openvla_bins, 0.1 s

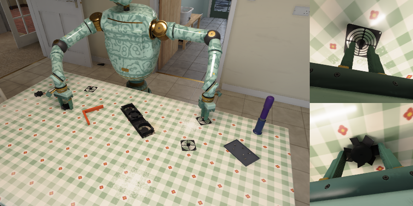R -565 20 1356, -1 81 58, -91 -24 33, 68. L 292 79 1251, -1 81 58, 28 56 -78, 26. Base. Camera 821, 1 -81 -58

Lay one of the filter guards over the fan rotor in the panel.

128 128 128 128 128 128 150 129 131 131 128 128 128 61 128 128 128
